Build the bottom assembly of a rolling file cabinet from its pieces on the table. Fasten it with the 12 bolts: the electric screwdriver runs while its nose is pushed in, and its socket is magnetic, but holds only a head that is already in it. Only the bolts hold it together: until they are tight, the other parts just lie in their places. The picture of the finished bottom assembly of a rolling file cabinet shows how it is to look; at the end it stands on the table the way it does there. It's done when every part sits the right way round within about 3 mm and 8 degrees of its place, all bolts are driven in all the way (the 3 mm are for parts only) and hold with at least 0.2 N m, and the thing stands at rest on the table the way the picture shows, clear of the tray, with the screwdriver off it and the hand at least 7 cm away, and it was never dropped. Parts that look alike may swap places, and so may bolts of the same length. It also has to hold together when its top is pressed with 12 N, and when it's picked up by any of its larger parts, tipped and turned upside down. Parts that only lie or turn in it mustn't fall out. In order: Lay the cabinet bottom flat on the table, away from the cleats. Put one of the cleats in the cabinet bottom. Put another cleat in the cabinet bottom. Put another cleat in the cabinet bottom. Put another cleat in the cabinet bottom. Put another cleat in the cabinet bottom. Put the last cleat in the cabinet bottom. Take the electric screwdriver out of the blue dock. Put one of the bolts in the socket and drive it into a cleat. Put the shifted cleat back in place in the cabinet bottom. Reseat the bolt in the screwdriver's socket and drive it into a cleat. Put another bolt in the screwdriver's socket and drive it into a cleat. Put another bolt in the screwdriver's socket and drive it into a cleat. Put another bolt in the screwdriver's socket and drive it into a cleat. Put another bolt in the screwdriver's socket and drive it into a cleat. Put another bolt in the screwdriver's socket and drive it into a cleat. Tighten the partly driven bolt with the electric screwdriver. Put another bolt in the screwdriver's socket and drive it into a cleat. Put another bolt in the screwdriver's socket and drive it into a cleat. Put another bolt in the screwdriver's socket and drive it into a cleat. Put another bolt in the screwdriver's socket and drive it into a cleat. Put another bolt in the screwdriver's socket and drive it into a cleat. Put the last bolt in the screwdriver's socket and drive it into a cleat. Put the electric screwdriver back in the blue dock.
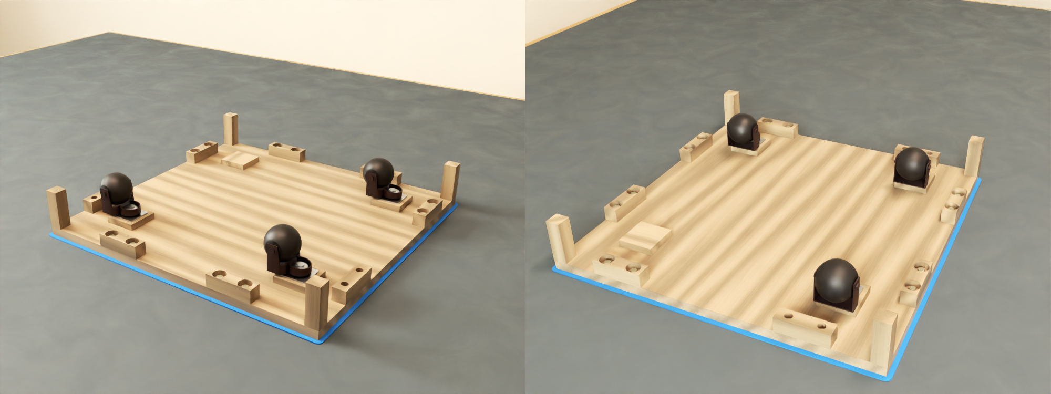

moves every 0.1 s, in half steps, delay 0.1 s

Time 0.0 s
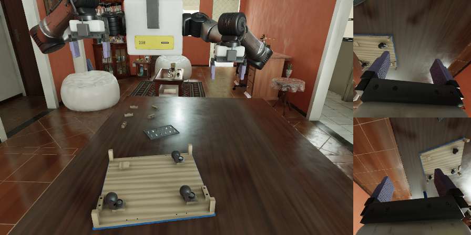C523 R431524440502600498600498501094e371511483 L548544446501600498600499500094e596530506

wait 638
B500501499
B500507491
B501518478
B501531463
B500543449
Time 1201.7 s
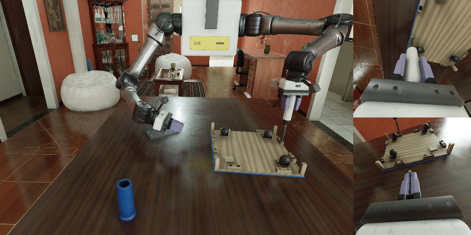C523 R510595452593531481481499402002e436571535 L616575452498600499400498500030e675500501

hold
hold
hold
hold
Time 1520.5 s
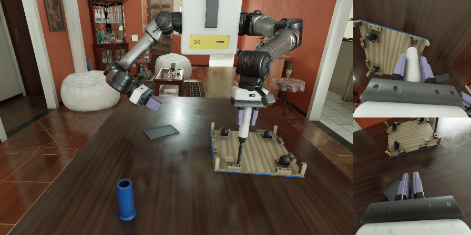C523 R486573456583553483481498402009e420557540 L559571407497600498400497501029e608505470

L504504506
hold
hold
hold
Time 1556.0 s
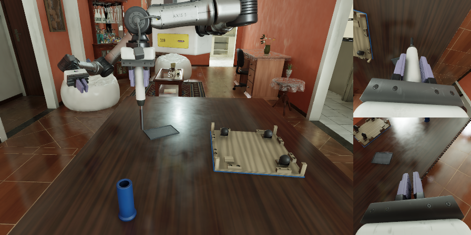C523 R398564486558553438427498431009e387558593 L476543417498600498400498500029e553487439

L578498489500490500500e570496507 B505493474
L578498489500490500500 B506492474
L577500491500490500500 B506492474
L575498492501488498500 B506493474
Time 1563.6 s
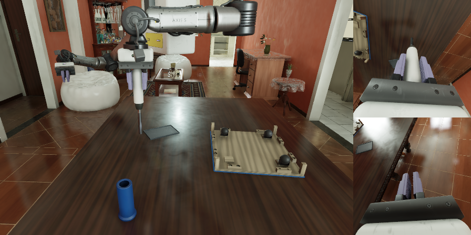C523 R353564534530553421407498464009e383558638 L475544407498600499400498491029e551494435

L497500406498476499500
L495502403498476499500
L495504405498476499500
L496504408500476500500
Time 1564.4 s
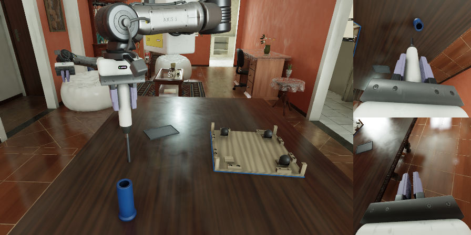C523 R353564534530553421407498464009e383558638 L473545370498600498409497459029e529492428

L495500452498488499500
L498500476498494499500
hold
hold
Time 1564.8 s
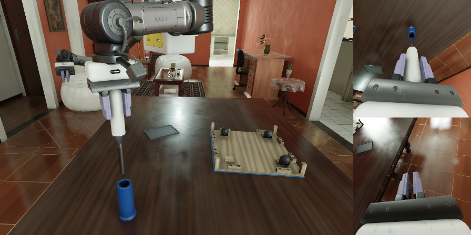C523 R353564534530553421407498464009e383558638 L472545359499600498413498451029e517493427

hold
hold
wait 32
L500504500
L500520500
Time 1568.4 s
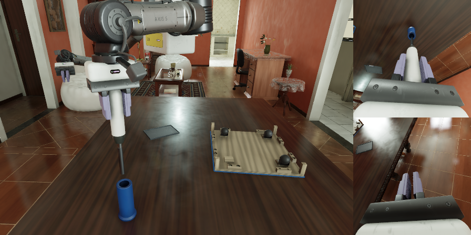C523 R353564534530553421407498463009e383558638 L472545359499600498413498451029e517493427

L502540501
L501556503
L499562502
L500566500
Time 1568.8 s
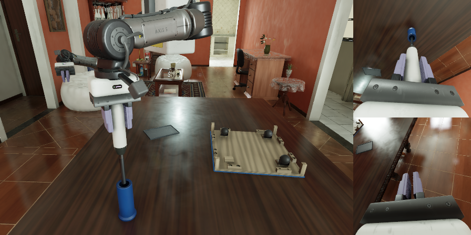C523 R353564534530553421407498463009e383558638 L472554360499600498413498450029e517496427

L499568497
L501568498
L501560498
L503542499
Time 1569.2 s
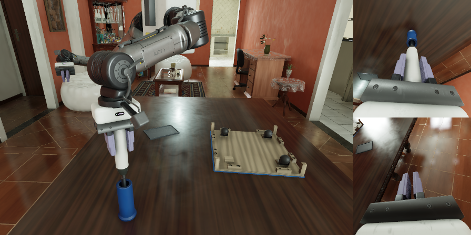C523 R353564534530553421407498464009e383558638 L472569360499600498413498450029e513502427

L503526499e489508501
L501516498
L499514497
L499514497
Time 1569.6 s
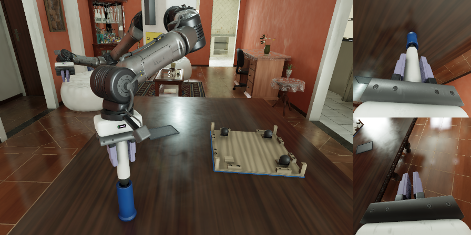C523 R353564534530553421407498463009e383557638 L472575359499600498413498450029e511505427

L499510497
L501504498
hold
hold
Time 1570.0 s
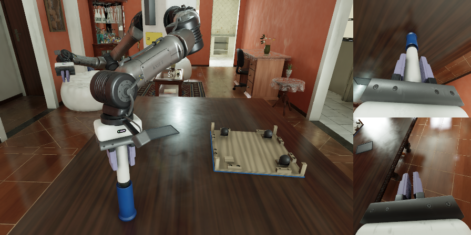C523 R353564534530553421407498463009e384557638 L472577359499600497413498450029e509507427

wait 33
L500500500500500500525
hold
hold
hold
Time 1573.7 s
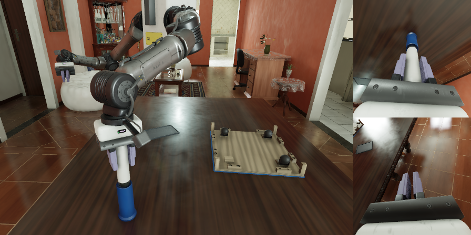C523 R353564534530553421407498463009e384557638 L472577359499600498413498450029e509507427

hold
hold
hold
hold
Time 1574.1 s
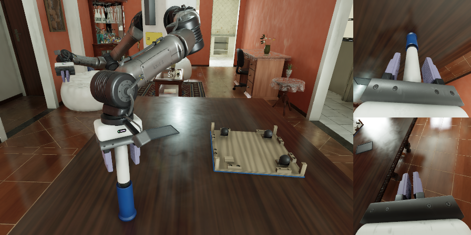C523 R353564534530553421407498463009e384557638 L472577359499600497413498450054e510507427

hold
L498484499
L498464499
L501438498
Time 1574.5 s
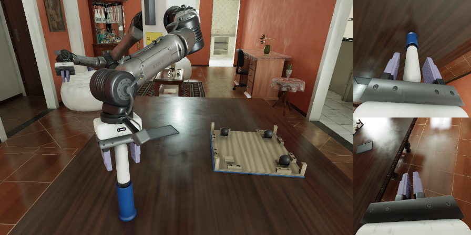C523 R353564534530553421407498463009e384557638 L472575359499600498413498451054e510506427

L503420497
L500408500
L497404503
L492410512
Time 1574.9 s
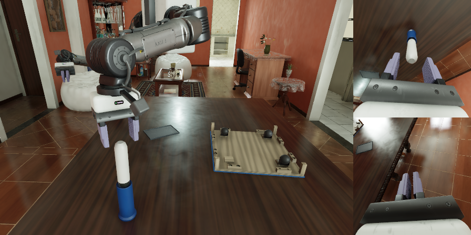C523 R353564534530553421407498463009e384557638 L472558359499600497413497451054e515499427

L488420523e525462500
L477446547
L466472569
L460490586
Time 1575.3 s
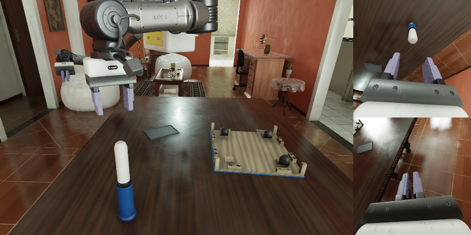C523 R353564534530553421407498463009e384556638 L469544366499600497413497451054e521492427

L456488591
L454486590
L454488584
L461490569
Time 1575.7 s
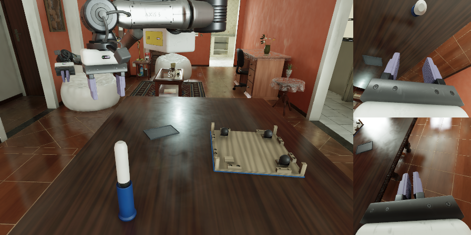C523 R353564534530553421407498463009e384556638 L460541384499600497413497451054e527491428

L472492550e496492499
Re497508501 L485494526
L492498510e498494499
Re496508501
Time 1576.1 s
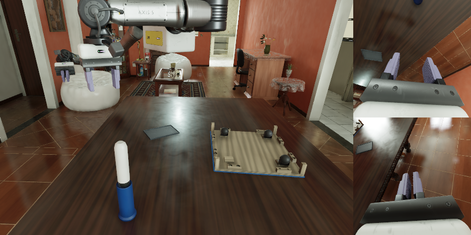C523 R353565534530553421407498464009e384556638 L455540393499600497413497450054e528491428

Le498488499
Re498510499
Le500490500
Re497510501
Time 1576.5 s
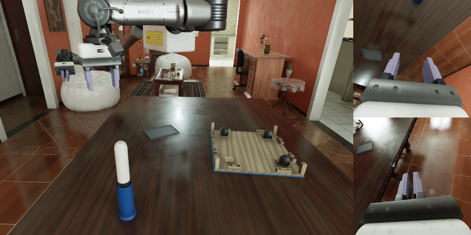C523 R353564534530553421407498463009e384556638 L455540393498600498413498451054e528490428

Le500492500
Re498508499
Le500490500
Re498508499
